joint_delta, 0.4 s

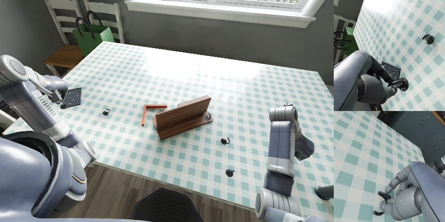R joints 30 31 -25 77 -34 -108 87, 459 -446 29, -4 -13 -99, -27 -95 14, 8, tips 15 30 125, 16 63 125, 6 44 74, -10 40 66, -21 40 59. L joints 56 40 -1 109 15 -115 -56, 348 534 202, -13 40 -91, -99 3 16, 0, tips 15 -40 124, 16 -55 126, 7 -43 71, -10 -41 63, -21 -39 57. Torso joints 530. Base. Head 15 53. Camera 105 20 622, 58 16 -80, 26 -97 0

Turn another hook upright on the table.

R500500500500500501500499t500500500i500500500m500500499r500500500l500500500 L571547350492593507616500t500498500i501502500m500500500r500500500l500500500 B500500500
